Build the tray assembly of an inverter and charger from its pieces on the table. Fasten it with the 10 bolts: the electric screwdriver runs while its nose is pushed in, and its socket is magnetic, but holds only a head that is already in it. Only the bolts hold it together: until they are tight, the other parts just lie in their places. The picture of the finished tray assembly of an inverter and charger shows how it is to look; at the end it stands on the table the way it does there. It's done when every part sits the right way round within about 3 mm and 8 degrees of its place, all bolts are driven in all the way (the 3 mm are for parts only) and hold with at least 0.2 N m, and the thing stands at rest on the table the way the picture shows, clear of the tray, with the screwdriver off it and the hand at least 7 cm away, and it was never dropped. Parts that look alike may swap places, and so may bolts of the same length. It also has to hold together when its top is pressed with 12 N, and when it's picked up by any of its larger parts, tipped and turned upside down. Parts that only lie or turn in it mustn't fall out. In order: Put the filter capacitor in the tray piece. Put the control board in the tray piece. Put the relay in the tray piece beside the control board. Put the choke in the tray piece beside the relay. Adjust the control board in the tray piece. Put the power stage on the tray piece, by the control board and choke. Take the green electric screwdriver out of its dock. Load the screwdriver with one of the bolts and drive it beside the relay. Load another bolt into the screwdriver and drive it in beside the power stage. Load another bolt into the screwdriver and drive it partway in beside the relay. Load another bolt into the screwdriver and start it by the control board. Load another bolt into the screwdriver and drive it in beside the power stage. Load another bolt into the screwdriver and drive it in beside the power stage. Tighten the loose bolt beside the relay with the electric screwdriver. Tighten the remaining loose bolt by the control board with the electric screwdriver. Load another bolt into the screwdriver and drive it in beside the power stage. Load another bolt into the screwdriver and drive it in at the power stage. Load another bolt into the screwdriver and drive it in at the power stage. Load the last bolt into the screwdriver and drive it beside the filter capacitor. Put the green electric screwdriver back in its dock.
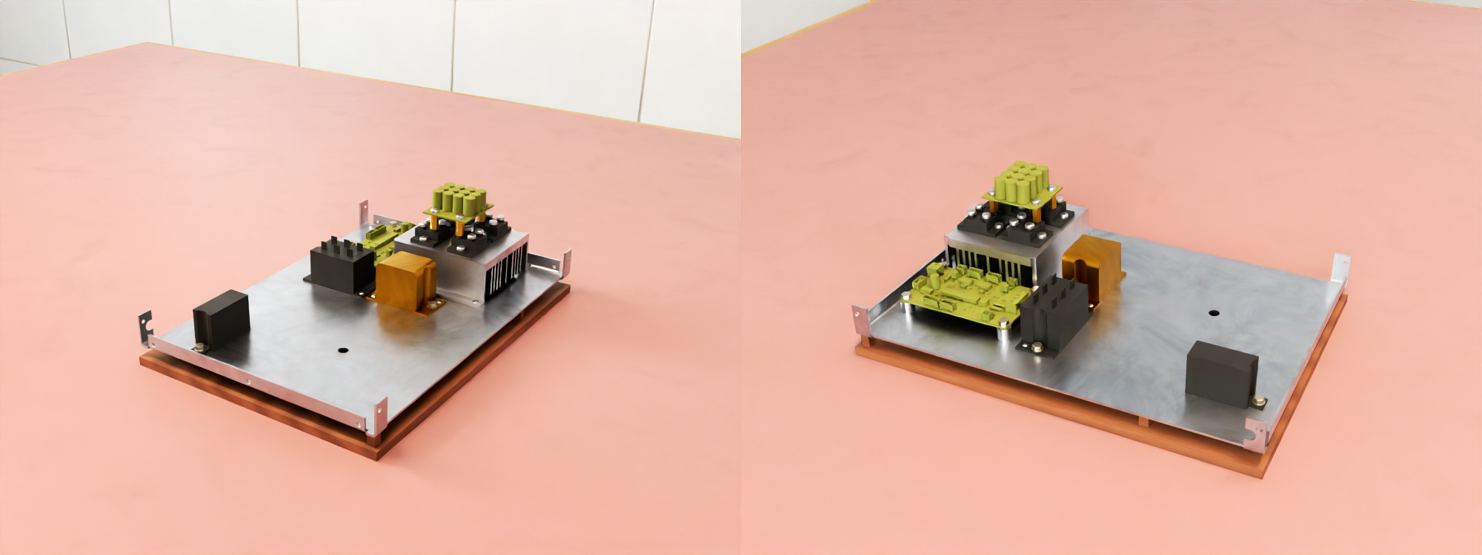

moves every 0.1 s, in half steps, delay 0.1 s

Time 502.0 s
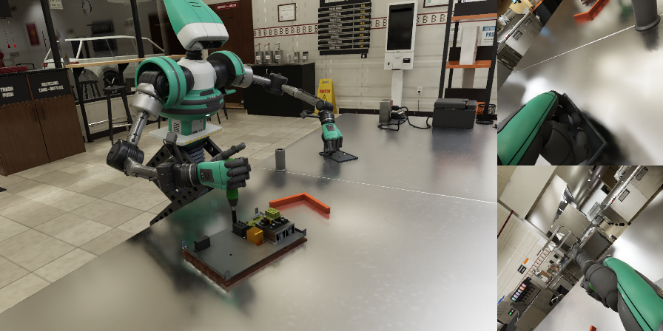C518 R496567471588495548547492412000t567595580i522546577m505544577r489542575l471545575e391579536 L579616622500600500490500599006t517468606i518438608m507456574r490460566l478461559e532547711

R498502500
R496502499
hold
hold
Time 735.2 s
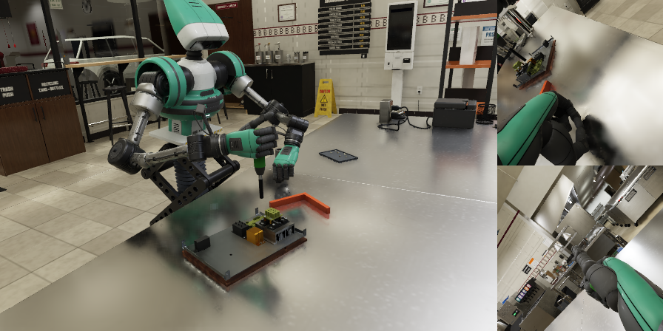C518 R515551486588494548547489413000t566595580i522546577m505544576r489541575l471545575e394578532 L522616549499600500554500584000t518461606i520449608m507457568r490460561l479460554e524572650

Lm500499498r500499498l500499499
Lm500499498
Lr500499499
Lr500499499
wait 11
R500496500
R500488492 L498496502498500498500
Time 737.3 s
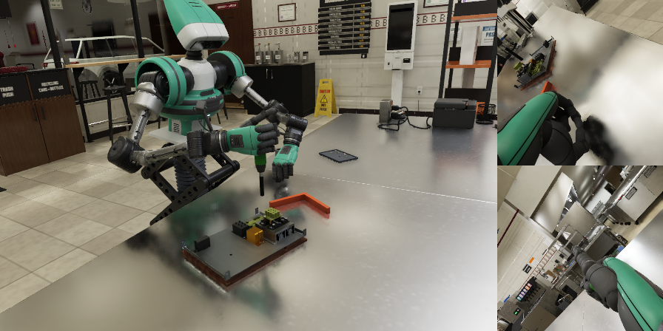C518 R516546481586494550550492414000t566595580i522546577m505544576r489541575l471545575e398572525 L522615549503600499553500585000t518461606i520449608m507456565r490459558l479459553e525572651

R540422455510484510500 L494500499495498493500t500497499
R553424468516480511500 L498500500497498495500
R566436489520476514500
R576450517521472517500
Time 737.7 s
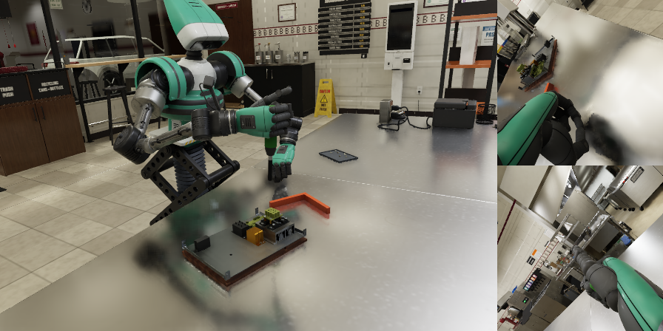C518 R526531473579494561561503421000t566595580i522546577m505544576r489541575l471545575e414560515 L521615548508600496552500585000t518461606i520449608m507456565r490459558l479459553e525573652

R580466541521472518500
R581488561521472518500
R577504573519474516500
R570516579518476514500
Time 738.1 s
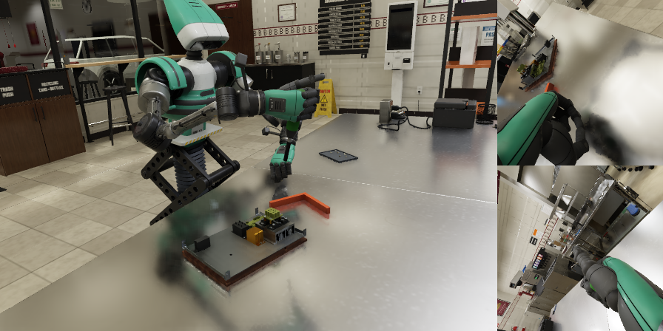C518 R541526483565492575575522437000t566595580i522546577m505544576r489541575l471545575e430553514 L521615548508600496552500585000t518461606i520449608m507456565r490459558l479459553e525573652

R559522579516476513500
R555530582514478513500e538502514
R550538584512480511500
R544544584513482509500
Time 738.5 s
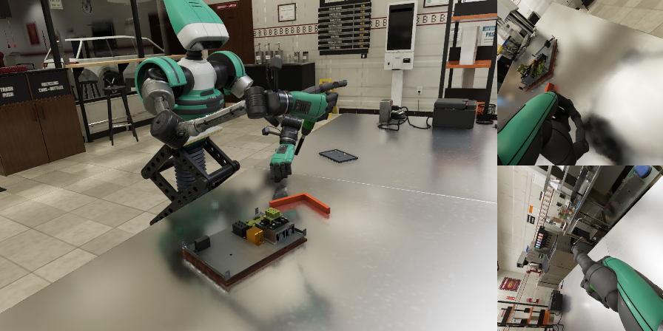C518 R553532500553488584581535454000t566595580i522546577m505544576r489541575l471545575e440554517 L521615548508600496552500585000t518461606i520449608m507456565r490459558l479459553e525573652

R539548581513484509500
R533554580510486510500
R527560579508488510500
R521564576507488507500
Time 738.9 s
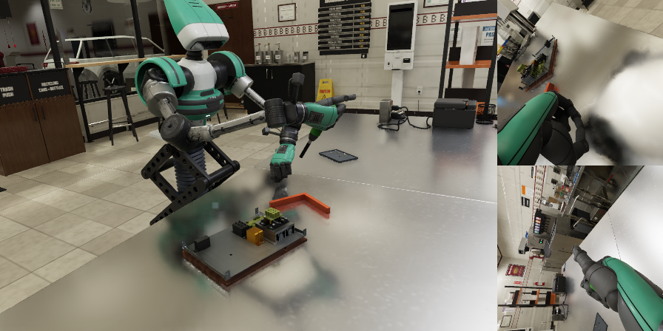C518 R561544519543483588583545468000t566595580i522546577m505544576r489541575l471545575e444560522 L521615548508600496552500585000t518461606i520449608m507456565r490459558l479459553e525573652

R517568575507488506500e507530524
R512568572507490506500
R508566569505492505500
R501558564
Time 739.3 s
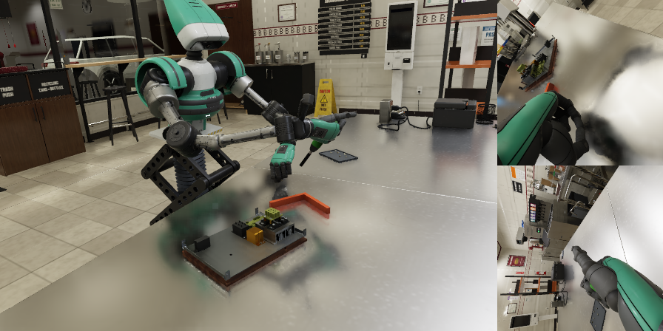C518 R563559535537480591584549477000t566595580i522546577m505544576r489541575l471545575e445567527 L521615548508600496552500585000t518461606i520449608m507456565r490459558l479459553e525573652

R496546558502496502500
R491534555
R489526553
R488520551e474518505
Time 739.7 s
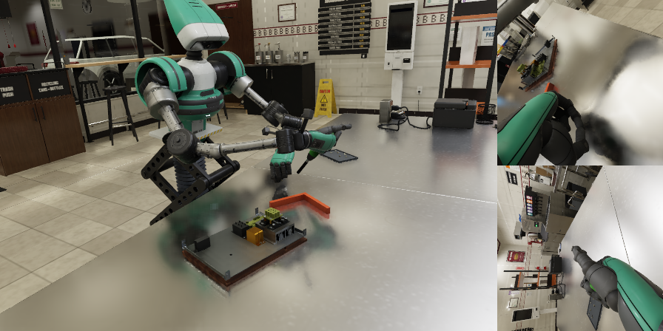C518 R562566545536479591584550479000t566595580i522546577m505544576r489541575l471545575e442573531 L521615548508600496552500585000t518461606i520449608m507456565r490459558l479459553e525573652

R488518549
R489512545
R490510539
R492504527
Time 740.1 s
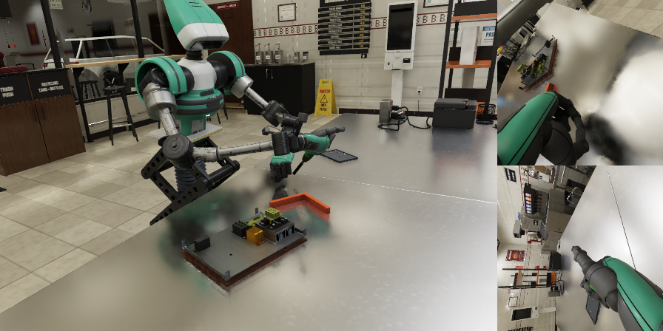C518 R560570556536479591584550478000t566595580i522546577m505544576r489541575l471545575e438576532 L521615548508600496552500585000t518461606i520449608m507456565r490459558l479459553e525573652

R494502517 Lt501497499
hold
hold
hold
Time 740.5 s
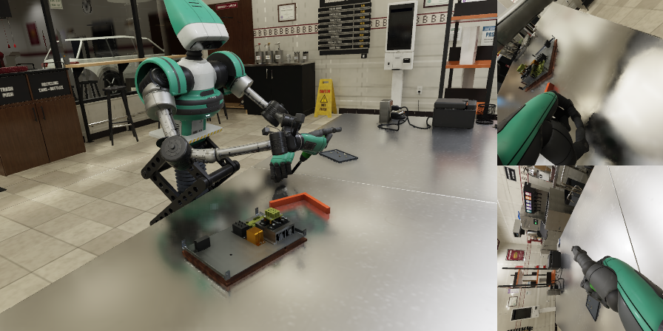C518 R559571558536479591584550478000t566595580i522546577m505544576r489541575l471545575e437577532 L521615548508600496552500585000t518461606i520449608m507456565r490459558l479459553e525573652

hold
R500498502
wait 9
L500500502498500498500
L498500502495500493500
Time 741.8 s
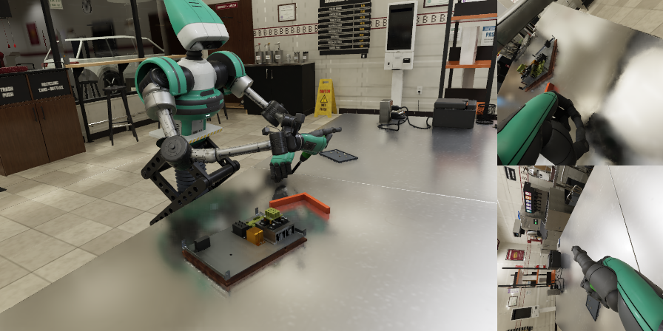C518 R559571558536479591584550478000t566595580i522546577m505544576r489541575l471545575e437577532 L521615548508600495552500585000t518461606i520449608m507456565r490459558l479459553e525573653

L498500502492500488500
L498500502488500479500
L498500502483500472500
L498500502480500469500
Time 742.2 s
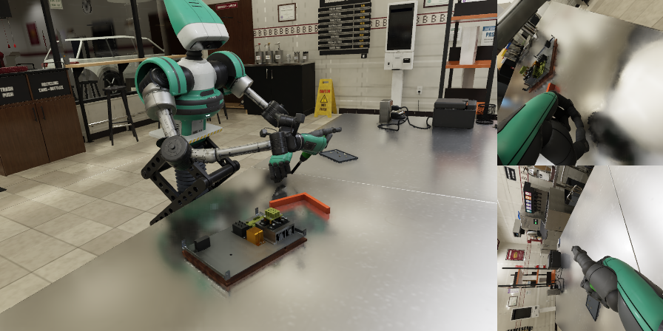C518 R559571558536479591584550479000t566595580i522546577m505544576r489541575l471545575e437577532 L521615548519598489552499585000t518461606i520449608m507456565r490459558l479459553e525575657

L498500500480500469500
L498500502480500467500
L498500502478500467500
L498502502478502467500
